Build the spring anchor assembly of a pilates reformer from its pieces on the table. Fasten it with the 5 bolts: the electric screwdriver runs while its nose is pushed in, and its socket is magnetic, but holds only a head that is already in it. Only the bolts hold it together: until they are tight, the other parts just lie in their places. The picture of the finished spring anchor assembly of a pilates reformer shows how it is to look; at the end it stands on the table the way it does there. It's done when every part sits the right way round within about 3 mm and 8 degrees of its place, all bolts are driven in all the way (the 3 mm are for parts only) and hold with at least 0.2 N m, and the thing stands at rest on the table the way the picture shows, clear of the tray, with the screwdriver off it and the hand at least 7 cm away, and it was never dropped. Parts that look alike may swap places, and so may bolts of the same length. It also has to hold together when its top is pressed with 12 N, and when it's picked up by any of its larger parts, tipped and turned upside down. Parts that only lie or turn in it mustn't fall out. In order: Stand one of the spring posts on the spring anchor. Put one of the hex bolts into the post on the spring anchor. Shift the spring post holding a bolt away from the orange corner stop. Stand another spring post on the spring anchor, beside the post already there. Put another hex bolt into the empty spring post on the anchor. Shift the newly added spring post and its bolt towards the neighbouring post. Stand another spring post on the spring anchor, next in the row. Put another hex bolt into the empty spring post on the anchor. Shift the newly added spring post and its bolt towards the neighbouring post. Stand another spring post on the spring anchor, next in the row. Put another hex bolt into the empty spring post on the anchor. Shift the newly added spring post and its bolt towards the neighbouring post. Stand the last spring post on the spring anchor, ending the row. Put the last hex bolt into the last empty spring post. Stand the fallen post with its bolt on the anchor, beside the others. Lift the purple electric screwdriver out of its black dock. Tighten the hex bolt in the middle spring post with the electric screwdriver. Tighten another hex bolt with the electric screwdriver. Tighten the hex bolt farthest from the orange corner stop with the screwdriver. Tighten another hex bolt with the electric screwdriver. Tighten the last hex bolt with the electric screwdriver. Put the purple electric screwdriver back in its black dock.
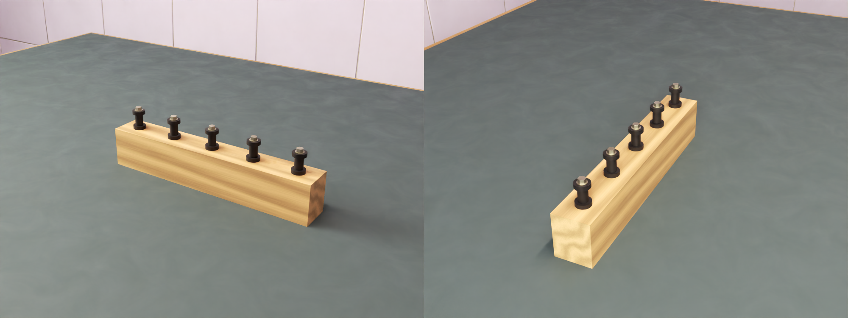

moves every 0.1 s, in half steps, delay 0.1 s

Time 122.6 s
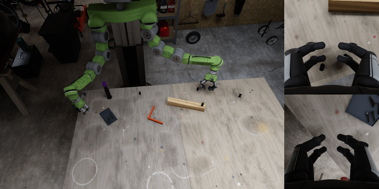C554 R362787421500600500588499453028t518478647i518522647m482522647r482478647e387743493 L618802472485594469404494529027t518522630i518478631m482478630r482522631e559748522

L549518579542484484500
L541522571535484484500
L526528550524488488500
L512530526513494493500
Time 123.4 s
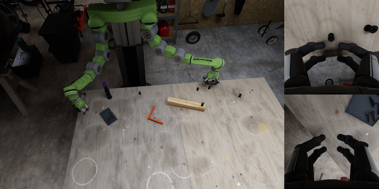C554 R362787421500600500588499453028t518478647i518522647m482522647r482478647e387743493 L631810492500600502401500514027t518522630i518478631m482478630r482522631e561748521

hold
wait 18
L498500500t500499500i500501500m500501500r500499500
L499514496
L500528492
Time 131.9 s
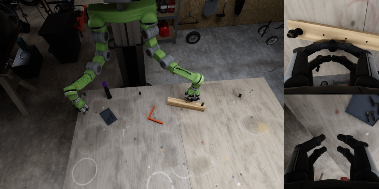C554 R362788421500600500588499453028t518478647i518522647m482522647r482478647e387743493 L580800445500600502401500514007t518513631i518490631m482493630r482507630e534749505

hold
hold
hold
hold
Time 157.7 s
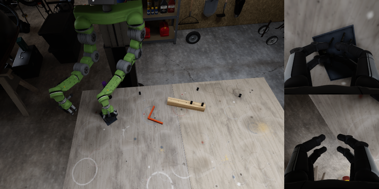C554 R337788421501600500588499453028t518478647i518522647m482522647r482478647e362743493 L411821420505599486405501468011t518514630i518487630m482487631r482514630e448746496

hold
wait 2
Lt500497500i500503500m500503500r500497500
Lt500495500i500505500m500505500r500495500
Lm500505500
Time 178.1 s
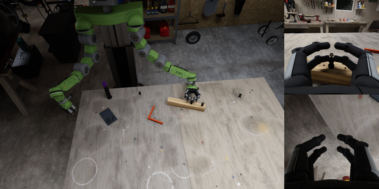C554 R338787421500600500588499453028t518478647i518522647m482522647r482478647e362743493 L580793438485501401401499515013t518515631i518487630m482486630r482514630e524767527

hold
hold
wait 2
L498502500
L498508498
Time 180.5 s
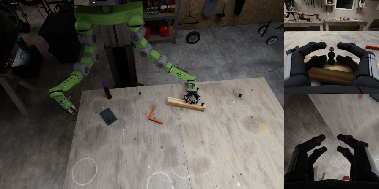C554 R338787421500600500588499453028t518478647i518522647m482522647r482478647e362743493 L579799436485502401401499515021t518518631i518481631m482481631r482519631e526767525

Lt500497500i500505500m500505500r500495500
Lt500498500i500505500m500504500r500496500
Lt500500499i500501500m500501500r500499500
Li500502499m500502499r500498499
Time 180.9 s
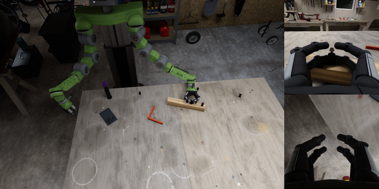C554 R338787421500600500588499453028t518478647i518522647m482522647r482478647e362743493 L579799436485502401401499515010t518513631i518487631m482487631r482513631e526767525

hold
Lt500499500i500502499m500503499r500497499
Lm500503499r500497499
hold
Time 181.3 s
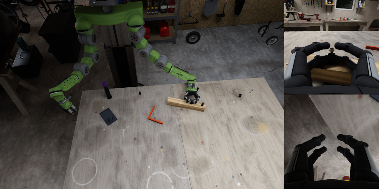C554 R338787421500600500588499453028t518478647i518522647m482522647r482478647e362743493 L579799436485502401401499515008t518513630i518489630m482488631r482513631e526767525

hold
hold
hold
L500496502
L500492500
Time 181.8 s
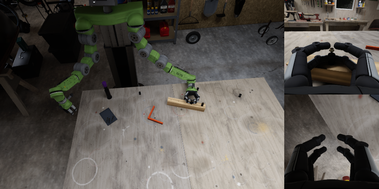C554 R338787421500600500588499453028t518478647i518522647m482522647r482478647e362743493 L579799436485502401401499515007t518512630i518490630m482488631r482512631e526767525

L498486500
L498480500
L500478500
L508476498
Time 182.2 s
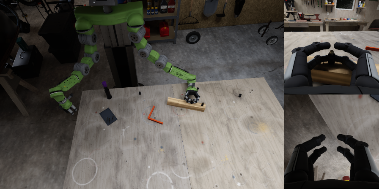C554 R338787421500600500588499453028t518478647i518522647m482522647r482478647e362743493 L579797436485502401401499515006t518512630i518490630m482488631r482512631e525767525

L512482497
L520488496
L520494496
L516496496
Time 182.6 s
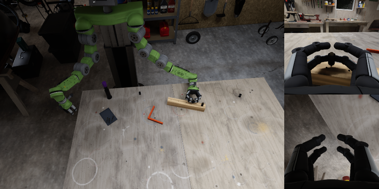C554 R337787421500600500588499453028t518478647i518522647m482522647r482478647e362743493 L582794435485502401401499515006t518512630i518490630m482488631r482512631e527765525

L510498500
L504496501
hold
hold
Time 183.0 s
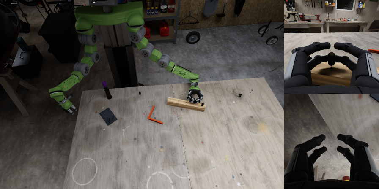C554 R338787421500600500588499453028t518478647i518522647m482522647r482478647e362743493 L585794434485501401401499515006t518512630i518490630m482488631r482512631e530763523

hold
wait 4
L498498502
L498504500
L498510500
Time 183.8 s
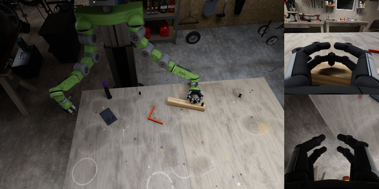C554 R338787421500600500588499453028t518478647i518522647m482522647r482478647e362743493 L585794434485502401401499515006t518512630i518490630m482488631r482512631e530763523

L498514502
L498514502
L498512502
L497510503
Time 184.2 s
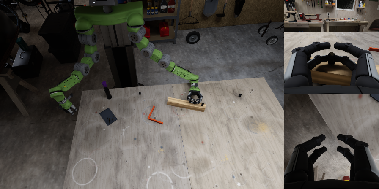C554 R338787421500600500588499453028t518478647i518522647m482522647r482478647e362743493 L585797434485501401401499515006t518512630i518490630m482488631r482512631e532762523

L498508502
L498504500r500498499
L498502500t500501500i500499500m500501499r500499499
Lt500503501i500496501m500498500r500502500
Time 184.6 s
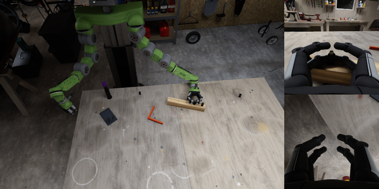C554 R338787421500600500588499453028t518478647i518522647m482522647r482478647e362743493 L584799434485501401401499515007t518512630i518490630m482488631r482512631e533762522

Lt500504501i500495501m500496500r500503500
Lm500496500r500503500
Li500497500
hold
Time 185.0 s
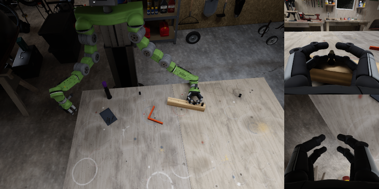C554 R338787421500600500588499453028t518478647i518522647m482522647r482478647e362743493 L585799434485502401401499515015t518516631i518485631m482485631r482515631e533762522

hold
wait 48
L500492516
L502484536r500501500
L504460534t500506500i500494500m500494500r500506500
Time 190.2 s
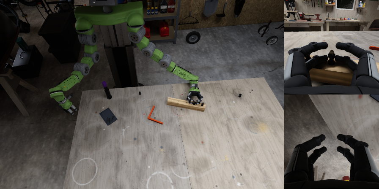C554 R338787421500600500588499453028t518478647i518522647m482522647r482478647e362743493 L585799435485502401401499515016t518516631i518484630m482484631r482516631e533762523

L500430516
L486432491509510496500
L468460475525522492500
L463484484540530487500
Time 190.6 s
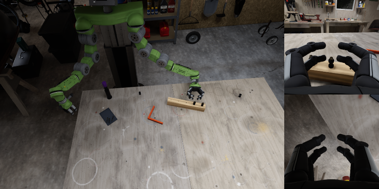C554 R338787421500600500588499453028t518478647i518522647m482522647r482478647e362743493 L584788439483505402401499517027t518522631i518479630m482479631r482521631e528764526

L467500509550534485500
L482510539558530485500e522446487
L495520559564524483500
L512524571568516483500
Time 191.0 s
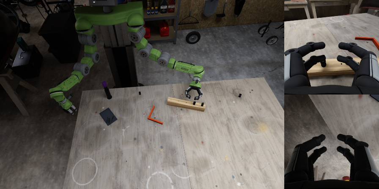C554 R338788421500600500588500453028t518478647i518522647m482522647r482478647e362742493 L578789439466538414407499537028t518522631i518478630m482478631r482522631e531756523

L528528580567508481500
L541524583565500479500
L548524585563496480500
L552524583559492480500
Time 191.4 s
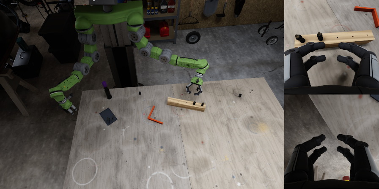C554 R338788421500600500588499453028t518478647i518522647m482522647r482478647e362742493 L583796456468575442409493541028t518522631i518478630m482478631r482522631e534748522

L552526583555488479500
L550526583552484478500
L548522585550480476500
L545520582544480478500
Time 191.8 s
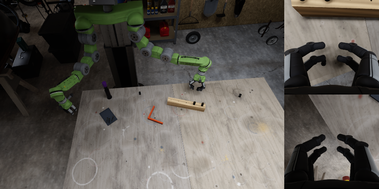C554 R338787421500600500588499453028t518478647i518522647m482522647r482478647e362742493 L594802473483595474405492530028t518522631i518478630m482478631r482522631e536744521

L542522575539480481500
L529526555527486486500
L516530533516492490500
L505524515509496496500
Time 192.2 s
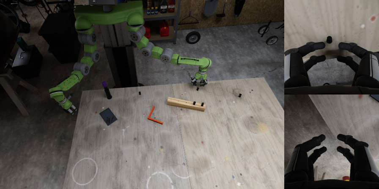C554 R338787421500600500588499453028t518478647i518522647m482522647r482478647e362742493 L603807488498600498401498515028t518522631i518478630m482478631r482522631e536746521

L501510506
L498500502
hold
hold
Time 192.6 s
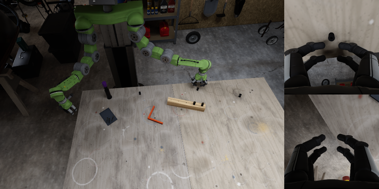C554 R338787421500600500588499453028t518478647i518522647m482522647r482478647e362742493 L604810490499600502401499513028t518522631i518478630m482478631r482522631e536747520

hold
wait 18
L496500493t500499500i500501500m500501500r500499500
L494506475
L492512457
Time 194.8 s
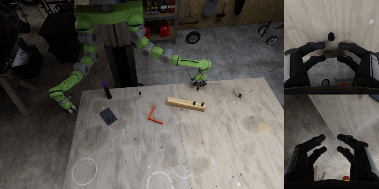C554 R338787421500600500588499453028t518478647i518522647m482522647r482478647e362742493 L604810489499600502401499514028t518522631i518478630m482478631r482522631e536747520

L493520444
L493526452
L496534474
L499534494
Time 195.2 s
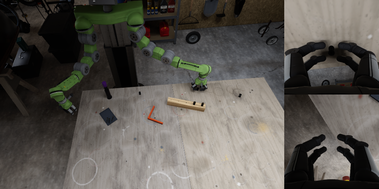C554 R338788421500600500588499453028t518478647i518522647m482522647r482478647e362742493 L603815479499600503401499514026t518521631i518479630m482479631r482521631e537745514

L498526502498500498500
L499514504
hold
hold
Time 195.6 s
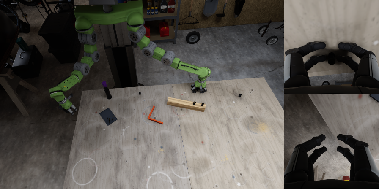C554 R338787421500600500588499453028t518478647i518522647m482522647r482478647e362742493 L603821478499600502401499514026t518521631i518479630m482479631r482521631e538747514

hold
hold
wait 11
Lt500496500i500504500m500504500r500496500
Lt500495500i500505500m500505500r500495500
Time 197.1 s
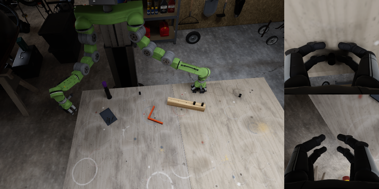C554 R338787421500600500588499453028t518478647i518522647m482522647r482478647e362742493 L603821478500600502401499514026t518521631i518479630m482479631r482521631e537747514

Li500505500m500505500r500495500
Lt500497500i500505500m500505500r500495500
Lt500497500i500505500m500505500r500495500
Li500505500m500505500r500495500
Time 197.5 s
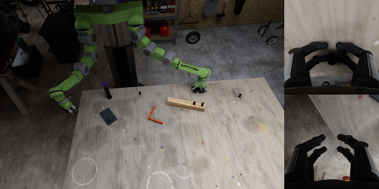C554 R338787421500600500588499453028t518478647i518522647m482522647r482478647e362742493 L603821478500600502401499514015t518516631i518485630m482485631r482515631e537747514

Lt500496499i500505500m500505500r500495500
Lt500496500i500505500m500501500r500499500
Lt500496499i500505500r500500499
L498498502t500496500i500505500m500500499
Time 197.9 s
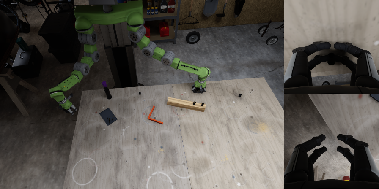C554 R338787421500600500588499453028t518478647i518522647m482522647r482478647e362742493 L603821478500600502401499514004t518511631i518491631m482488631r482512631e537747514

Lt500496500i500505500
Lt500496500i500503500
Lt500496500
Lt500500499i500503498m500503499r500498499
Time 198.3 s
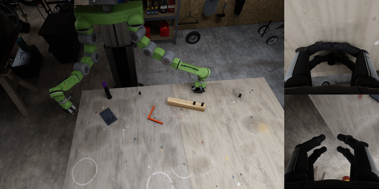C554 R338787421500600500588499453028t518478647i518522647m482522647r482478647e362742493 L603821479500600502401499514000t518508631i518494631m482487631r482513631e538747514

Li500503498
Lt500499499i500504498m500504499r500497499
Lt500498499m500503499
hold
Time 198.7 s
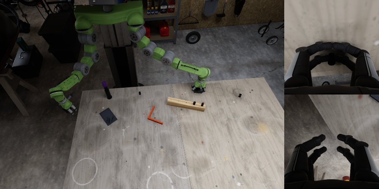C554 R338787421500600500588499453028t518478647i518522647m482522647r482478647e362742493 L603821479500600502401499514000t518508631i518495631m482488631r482513631e537747514

Lr500497499
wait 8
L498494502498500500500
L497486503492500500500
L497482505484500502500
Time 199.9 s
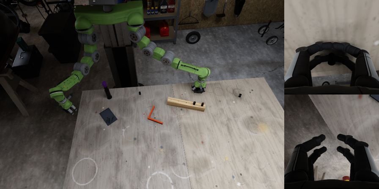C554 R338787421500600500588499453028t518478647i518522647m482522647r482478647e362742493 L603821478499600502401499514000t518508631i518495631m482488631r482512631e538747514

L495484507470500505500
L498486509457500508500
L498490509443500509500
L500490508432500509500
